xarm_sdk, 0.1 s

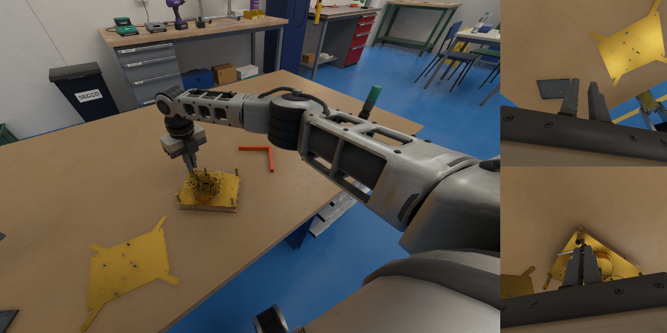R 570 -42 81, 0 1 -100, 33 -94 -1, 4. L 420 303 194, 0 0 -100, -63 -78 0, 15. Base. Head -25 45. Camera 114 -34 492, 64 -30 -71, -42 -91 0
right.set_servo_cartesian([569.7, -42.3, 80.8, -179.2, -0.3, 19.4])
right.set_gripper_position(33)
left.set_servo_cartesian([419.8, 303.3, 194.1, -179.8, 0.1, -38.9])
left.set_gripper_position(118)
base.move(0.0, 0.0, 0.0)
head.move(-24.7, 45.0)

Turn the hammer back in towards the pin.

right.set_servo_cartesian([570.3, -43.7, 81.3, -179.2, -0.3, 27.4])
right.set_gripper_position(0)
base.move(0.2, 0.2, 0.0)
head.move(-24.6, 45.0)
